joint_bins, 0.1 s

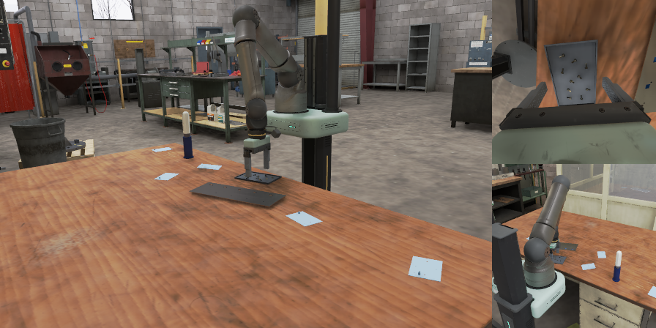R joints -11 49 23 116 -46 24 -37, 423 230 794, 0 0 -100, 95 31 0, 110. Torso joints 558. Base. Camera 1327 1376 1209, -58 -78 -26, -80 60 -3

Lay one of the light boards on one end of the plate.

130 125 130 129 130 130 126 255 128 128 128 128
